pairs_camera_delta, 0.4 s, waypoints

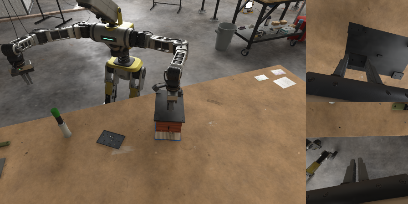R -728 -117 1091, -1 71 71, -86 35 -37, 7. L 92 19 972, -1 70 71, 6 -71 70, 42. Base. Camera 960, 0 -71 -71

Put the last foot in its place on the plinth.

R: position x=+0 y=+0 z=+0 grip=+1 | L: position x=+65 y=+43 z=+7 rotation rx=-0.5 ry=+1.3 rz=+0.6 grip=-10 | base forward=+0 left=+0 turn_left=+0.0
